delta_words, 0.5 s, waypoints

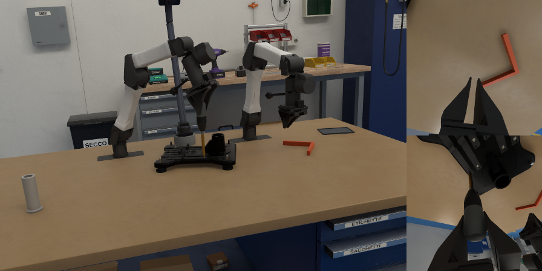R -25 273 1373, 36 91 -20, 49 0 87, 37. L 309 375 1480, 0 100 0, 90 0 44, 12. Camera 1251, -2 26 97, 100 6 0

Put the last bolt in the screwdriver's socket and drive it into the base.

R up 4 tipaway 0 close 10 L left 1 tipaway 0
